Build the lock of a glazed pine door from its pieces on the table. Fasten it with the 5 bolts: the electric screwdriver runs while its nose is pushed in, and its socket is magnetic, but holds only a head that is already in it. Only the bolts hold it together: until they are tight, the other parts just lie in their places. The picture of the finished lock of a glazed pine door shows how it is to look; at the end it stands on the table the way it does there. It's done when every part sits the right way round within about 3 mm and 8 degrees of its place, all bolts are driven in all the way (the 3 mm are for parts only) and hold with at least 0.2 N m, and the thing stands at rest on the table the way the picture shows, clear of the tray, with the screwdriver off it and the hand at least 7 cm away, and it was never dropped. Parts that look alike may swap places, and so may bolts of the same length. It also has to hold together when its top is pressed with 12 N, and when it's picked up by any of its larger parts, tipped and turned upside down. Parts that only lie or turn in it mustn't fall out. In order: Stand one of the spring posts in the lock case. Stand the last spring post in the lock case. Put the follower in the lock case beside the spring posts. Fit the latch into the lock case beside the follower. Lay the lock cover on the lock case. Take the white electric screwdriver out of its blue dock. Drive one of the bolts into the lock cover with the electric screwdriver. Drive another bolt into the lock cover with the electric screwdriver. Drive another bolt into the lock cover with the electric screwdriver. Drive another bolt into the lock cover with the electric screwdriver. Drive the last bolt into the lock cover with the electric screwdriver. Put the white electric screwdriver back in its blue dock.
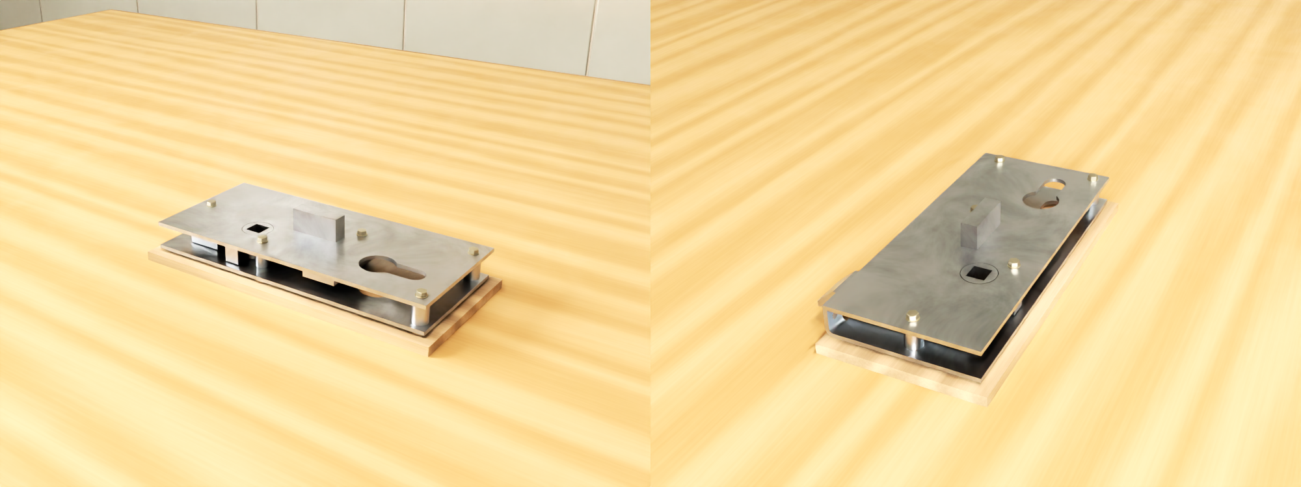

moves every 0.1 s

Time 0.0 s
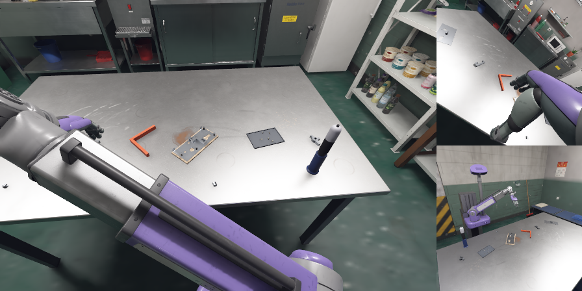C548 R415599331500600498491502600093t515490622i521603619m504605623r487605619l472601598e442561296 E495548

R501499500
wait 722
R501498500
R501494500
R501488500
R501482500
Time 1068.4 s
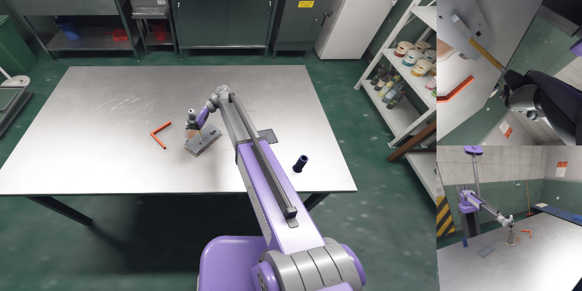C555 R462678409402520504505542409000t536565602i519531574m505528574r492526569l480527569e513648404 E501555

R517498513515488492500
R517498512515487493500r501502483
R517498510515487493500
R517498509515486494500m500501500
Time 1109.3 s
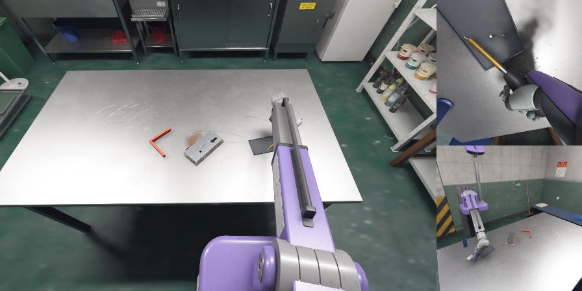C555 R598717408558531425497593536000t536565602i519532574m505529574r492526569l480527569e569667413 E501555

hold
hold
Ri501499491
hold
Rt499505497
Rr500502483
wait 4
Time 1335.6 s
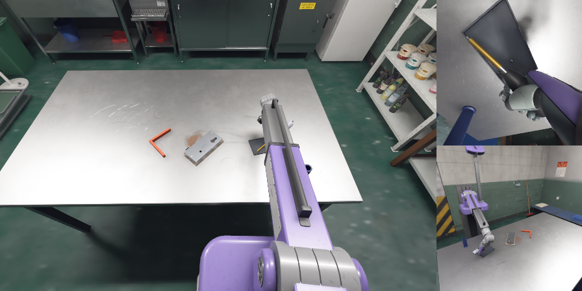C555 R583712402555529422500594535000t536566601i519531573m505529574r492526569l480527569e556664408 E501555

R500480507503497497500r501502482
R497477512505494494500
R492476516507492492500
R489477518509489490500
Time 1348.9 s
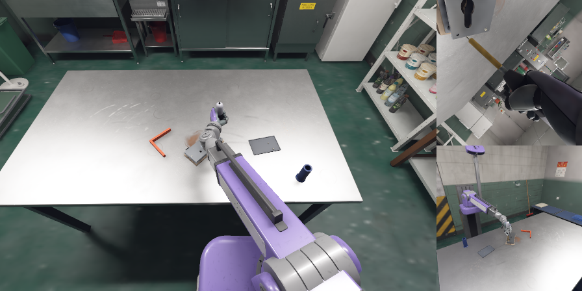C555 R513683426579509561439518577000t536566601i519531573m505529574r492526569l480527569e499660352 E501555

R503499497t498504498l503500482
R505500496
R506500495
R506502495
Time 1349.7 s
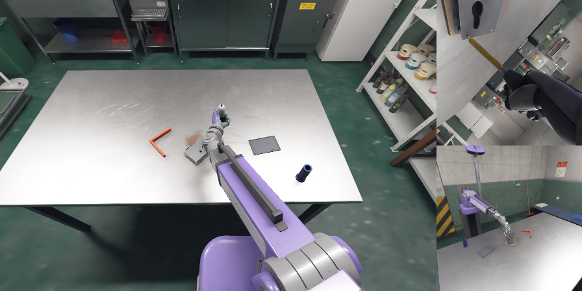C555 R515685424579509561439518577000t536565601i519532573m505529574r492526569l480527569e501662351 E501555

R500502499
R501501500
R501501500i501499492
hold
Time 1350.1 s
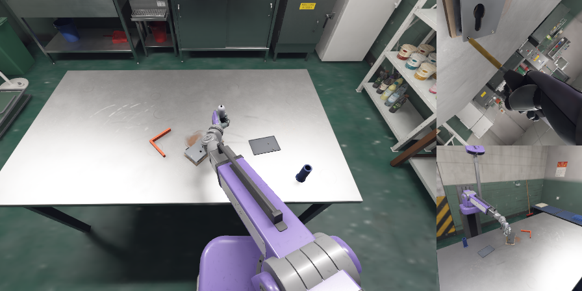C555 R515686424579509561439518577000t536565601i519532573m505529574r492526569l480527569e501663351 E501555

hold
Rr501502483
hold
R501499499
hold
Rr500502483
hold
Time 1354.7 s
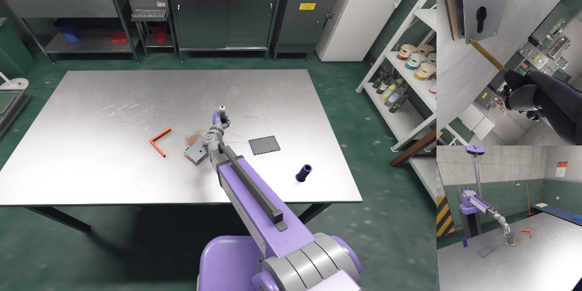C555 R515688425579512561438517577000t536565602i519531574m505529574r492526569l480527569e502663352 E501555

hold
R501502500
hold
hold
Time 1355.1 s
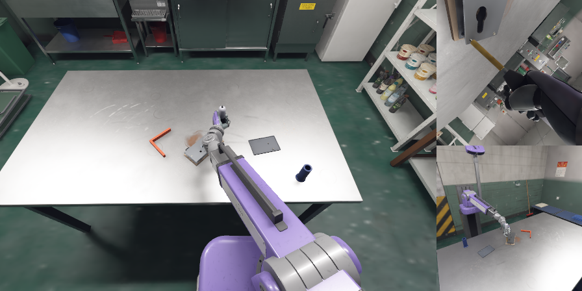C555 R515688424579511561438517577000t536565602i519531574m505529574r492526569l480527569e502663352 E501555

R501503500
hold
hold
hold
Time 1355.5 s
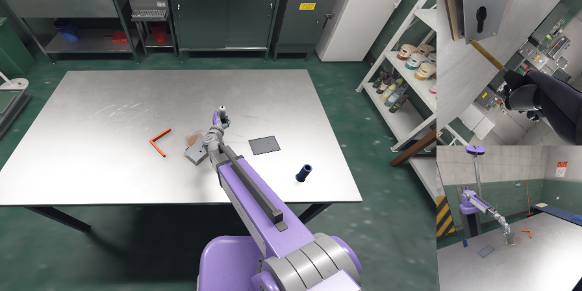C555 R515688425579512561438517577000t536565602i519531574m505529574r492526569l480527569e502664352 E501555

hold
Rt497505496
hold
hold
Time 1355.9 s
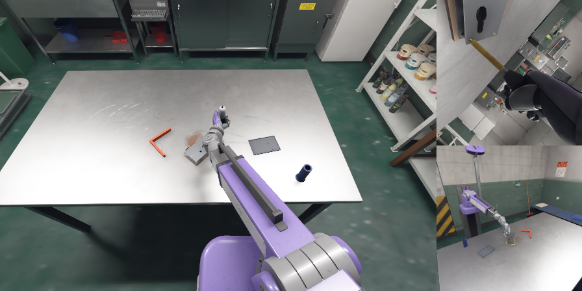C555 R515688425579512561438517577000t536566601i519531574m505529574r492526569l480527569e502664352 E501555

hold
Rt498504498
hold
hold
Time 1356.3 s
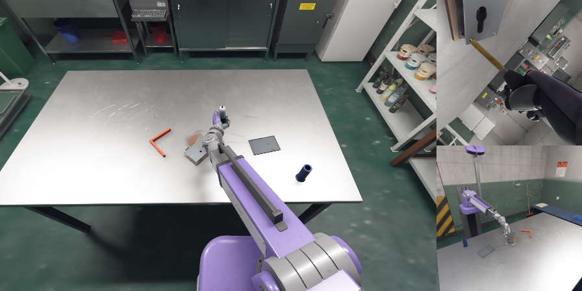C555 R515688424579512561438517577000t536566601i519531574m505529574r492526569l480527569e502664352 E501555

hold
Rt498503498
hold
Rt498503499
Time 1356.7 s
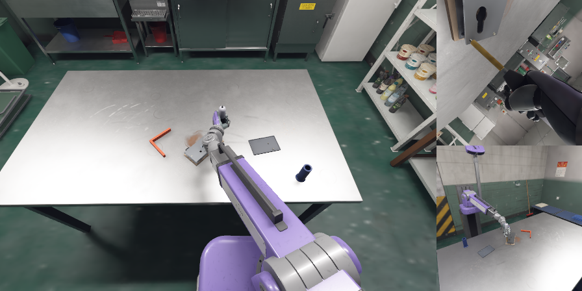C555 R515688425579512561438517577000t536566601i519531574m505529574r492526569l480527569e502663352 E501555

hold
R500502500
R500501500
R500500500
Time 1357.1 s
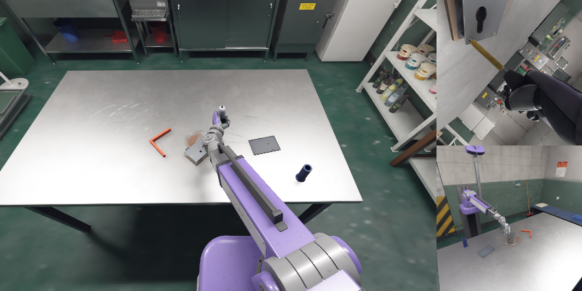C555 R515688424579511561438517577000t536565602i519531574m505529574r492526569l480527569e501663352 E501555

R500498499
R500497499
R500496499
R500496500
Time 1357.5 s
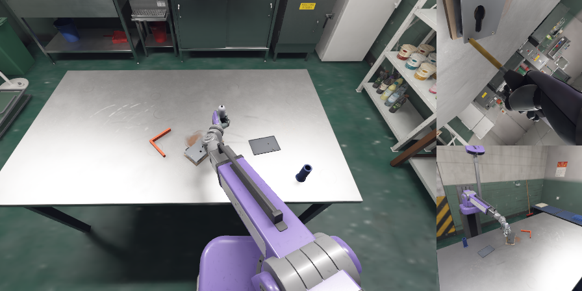C555 R515687424579511561439518577000t536565602i519531574m505529574r492526569l480527569e501663351 E501555

R500496500
Rt498504498
R501497499
hold
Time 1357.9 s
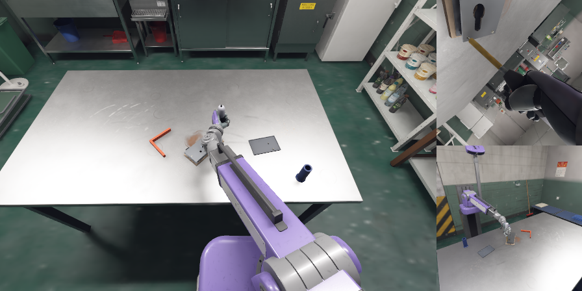C555 R514686424579509561439518577000t536565602i519531574m505529574r492526569l480527569e501662351 E501555

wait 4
Rt499505497
hold
hold
hold
R501500499
R502501499
R502503500
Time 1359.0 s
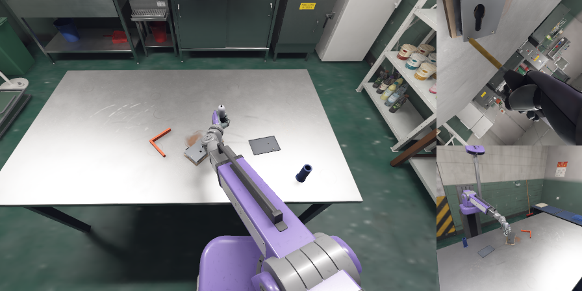C555 R515686424579509561439518577000t537565602i519531573m505529574r492526569l480527569e501663351 E501555

R502503500
R502504500
Rt498505497
hold
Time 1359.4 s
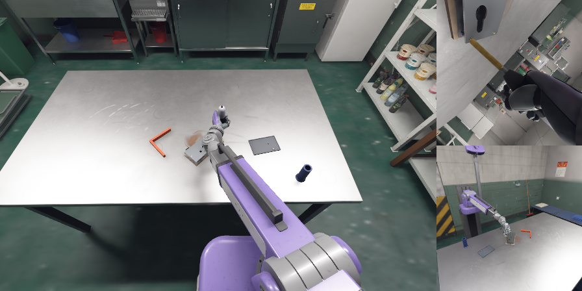C555 R515687424579510561439518577000t537565602i519531573m505529574r492526569l480527569e501663351 E501555

R501501500501500499500
R501502500
hold
hold
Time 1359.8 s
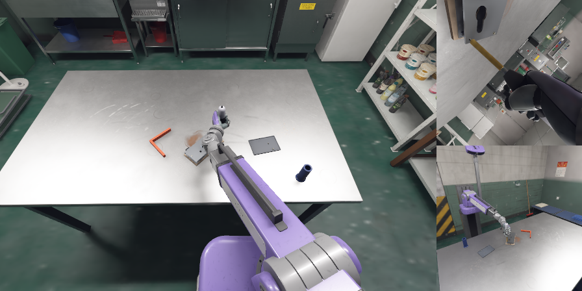C555 R515687424579510561438517577000t537565602i519531573m505529574r492526569l480527569e501664351 E501555

R502502500
hold
Rt497505498
R501502501
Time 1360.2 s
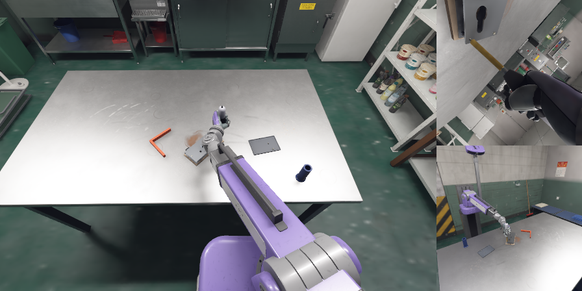C555 R515688424579510561438517577000t537565602i519531573m505529574r492526569l480527569e502664351 E501555

R501503501l502500483
hold
R502502500
hold
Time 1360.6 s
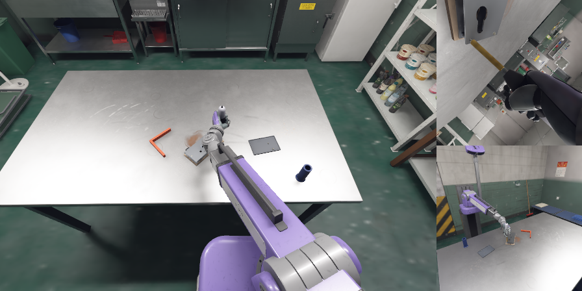C555 R515688425579511561438517577000t536565602i519531573m505529574r492526569l479527569e502664352 E501555

Ri500499491
R501503500l503501483
Rt498505496
hold
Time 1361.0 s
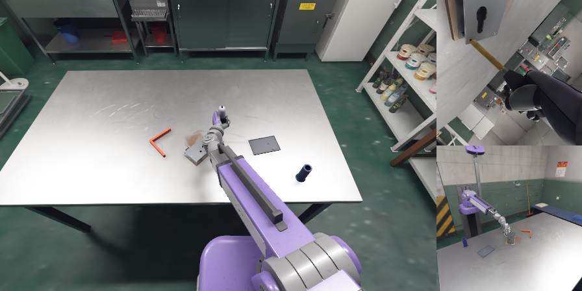C555 R515688424579511561438517577000t536565602i519532573m505529574r492526569l479527569e502664352 E501555

hold
Rl503500482
hold
Rt498504498i501499492
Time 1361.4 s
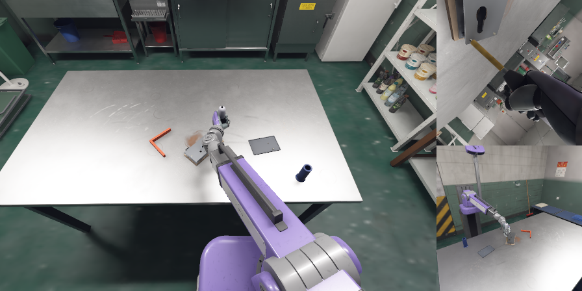C555 R515688424579511561438517577000t536566601i519532573m505529574r492526569l479527569e502664352 E501555

hold
hold
hold
hold
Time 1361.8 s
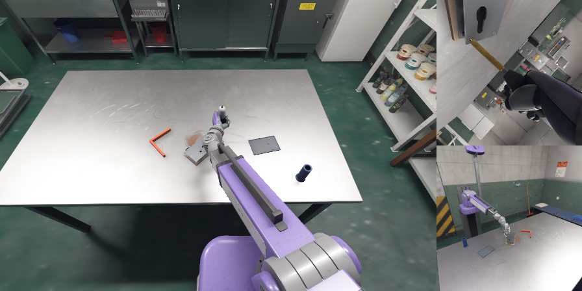C555 R515688424579511561438517577000t536566601i519532574m505529574r492526569l479527569e502664352 E501555

Rt498504498i502499491
hold
hold
hold
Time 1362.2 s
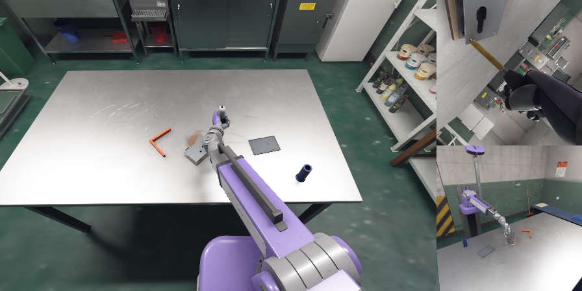C555 R515688424579511561438517577000t536565601i519531574m505529574r492526569l479527569e502664352 E501555

hold
hold
hold
hold
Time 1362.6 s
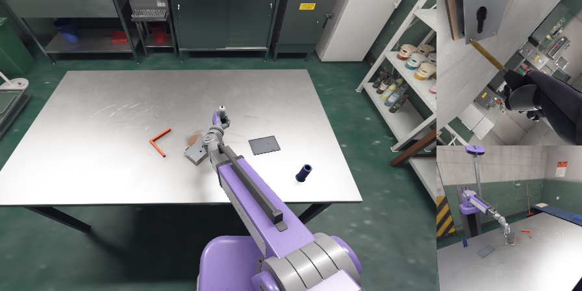C555 R515688424579511561438517577000t536565601i519531574m505529574r492526569l479527569e502664352 E501555

hold
Rr501503483
Ri501499491
R502503501
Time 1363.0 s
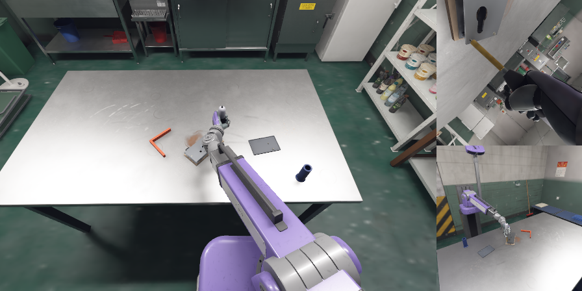C555 R515688424579511561438517577000t536565601i519531574m505529574r492526569l479527569e502664352 E501555

hold
hold
R501503500
hold
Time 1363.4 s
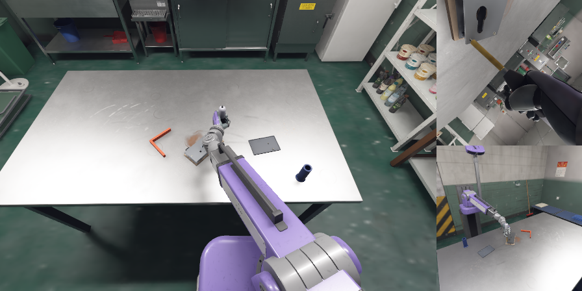C555 R515688425579511561438517577000t536565601i519531574m505529574r492526569l479527569e502664352 E501555

Rl504500482
hold
Rr500502483
hold
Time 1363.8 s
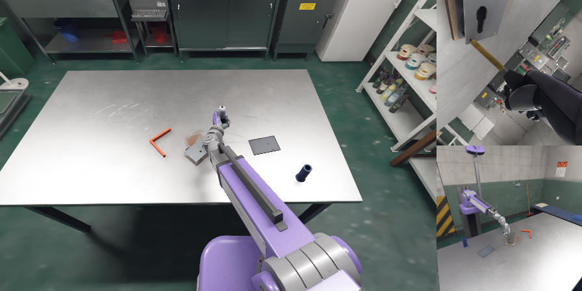C555 R515688425579511561438517577000t536565601i519531574m505529574r492526569l480527569e502664352 E501555

hold
Rl503500482
R501502500
hold
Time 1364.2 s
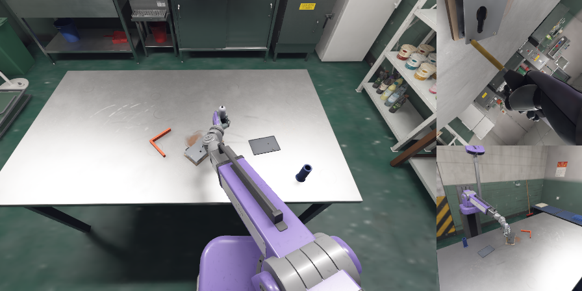C555 R515688425579511561438517577000t536565601i519531574m505529574r492526569l480527569e502664352 E501555

R501500500
R501499499
R501497499
R500497499t499504498
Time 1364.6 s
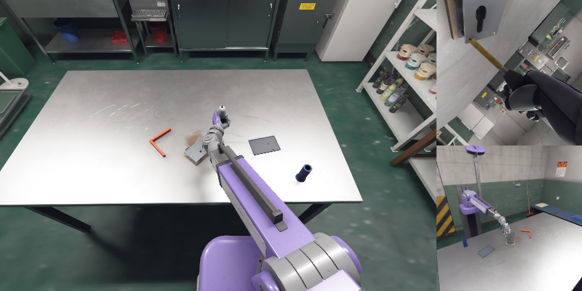C555 R515687424579511561438517577000t536565601i519531574m505529574r492526569l480527569e502663351 E501555

R500497500
R500497500
R500496499i500499491
hold
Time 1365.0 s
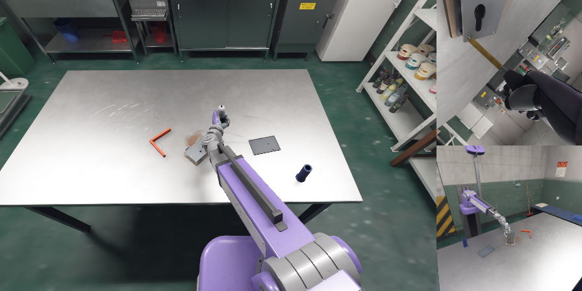C555 R515686424579509561439518577000t537565602i519531573m505529574r492526569l480527569e501663351 E501555

hold
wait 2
Rl502500481
hold
hold
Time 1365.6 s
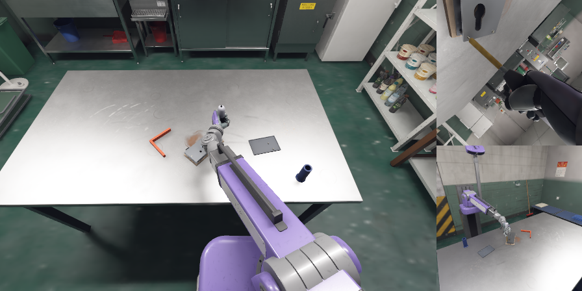C555 R515686424579509561439518577000t537565602i519531573m505529574r492526569l480527569e501663351 E501555

hold
Rl503500481
Rt498504498i501499492
hold
R501500500r499502483
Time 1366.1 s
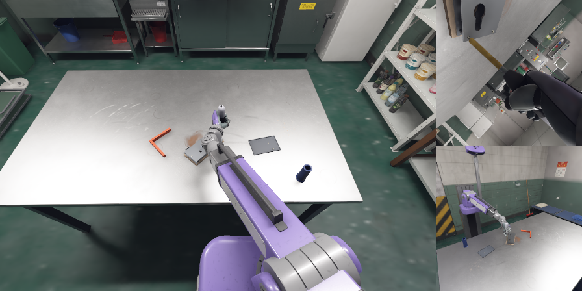C555 R515686424579509561439518577000t537565602i519531573m505529574r492526569l480527569e501663351 E501555

R501502501
R502503501
R502503500
R502503500t497505497
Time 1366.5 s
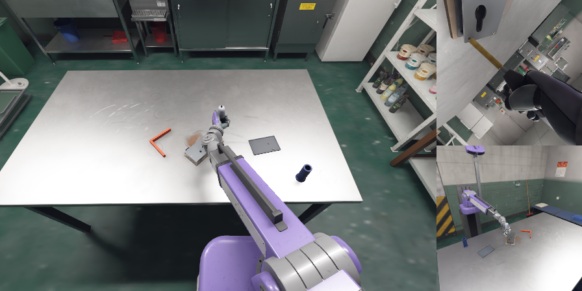C555 R515687424579510561439518577000t537565602i519531574m505529574r491526569l480527569e501663351 E501555

hold
Rr500503483
R502502501
hold
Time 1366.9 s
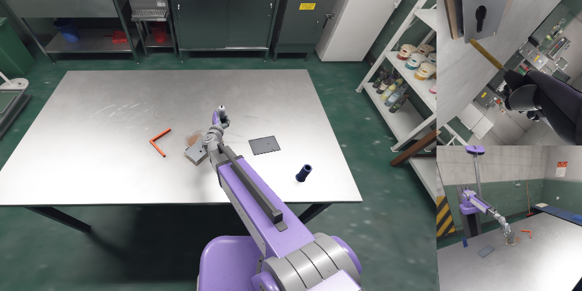C555 R515687424579510561438518577000t536565602i519531574m505529574r491526569l479527569e501663351 E501555

Rr501503483
R501502500
hold
hold
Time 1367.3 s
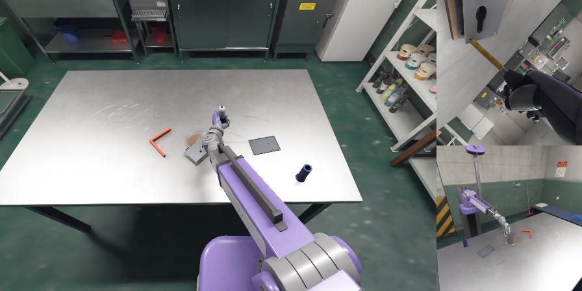C555 R515688424579510561438518577000t536565602i519532574m505529574r492526569l480527569e501663352 E501555

hold
R502502500
hold
hold
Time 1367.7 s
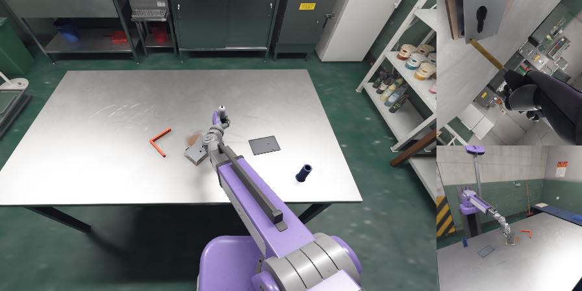C555 R515688424579511561438517577000t536565602i519532574m505529574r492526569l480527569e502664352 E501555

R501502501
R501503501
Rr500502483
R501502500
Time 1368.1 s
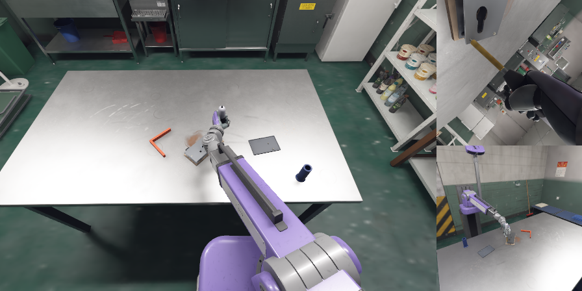C555 R515688425579511561438518577000t536565602i519532574m505529574r492526569l479527569e501664352 E501555

hold
hold
R501503500
hold
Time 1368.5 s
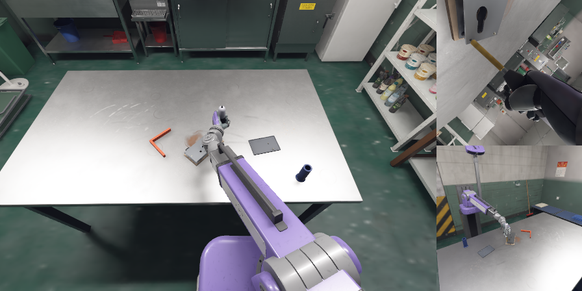C555 R515688425579511561438518577000t536565602i519532574m505529574r492526569l479527569e501664352 E501555

hold
hold
hold
hold
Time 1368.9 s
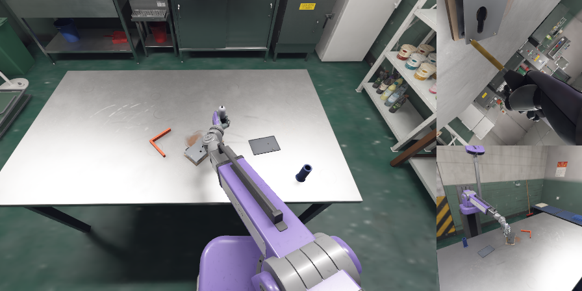C555 R515688425579511561438517577000t536565602i519532574m505529574r492526569l479527569e501664352 E501555

hold
hold
Rl504500480
hold
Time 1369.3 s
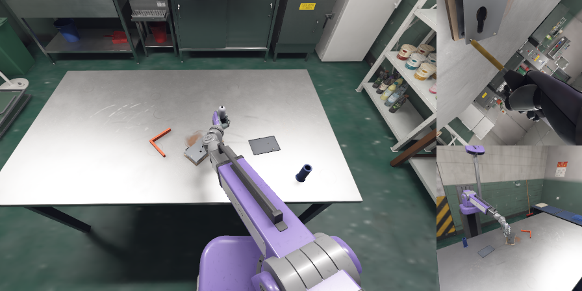C555 R515688425579511561438517577000t536565602i519532574m505529574r492526569l480527569e501664352 E501555

hold
hold
Rt498505497l503500481
Rl504500481
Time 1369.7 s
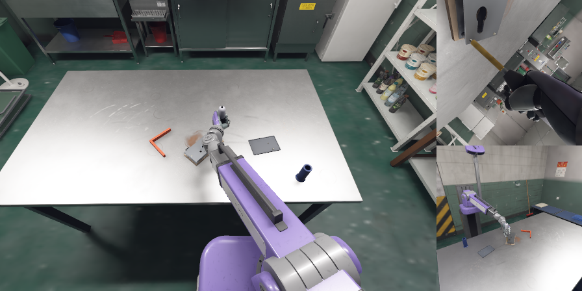C555 R515688425579511561438517577000t536565602i519532574m505529574r492526569l479527569e501664352 E501555

hold
Rl503500481
Ri501498491l504500481
Rl503500481
